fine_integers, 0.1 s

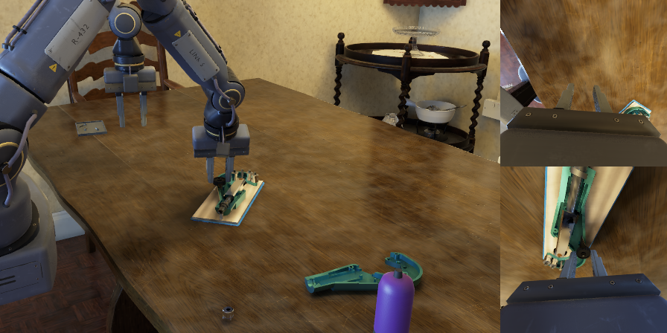R 533 -46 42, 14 32 -94, -92 39 0, 26. L 431 172 122, -1 0 -100, 94 -34 0, 36. Base. Camera -16 -1023 511, 50 78 -37, 84 -54 1
53321,-4591,4198,-15696,23578,2790,2640,43133,17177,12209,-25677,-18100,130,3633,0,0,0

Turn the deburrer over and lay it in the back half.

53330,-4677,3971,-15701,23608,2776,43,43144,17152,12211,-25675,-18099,129,3633,-1,1,-1
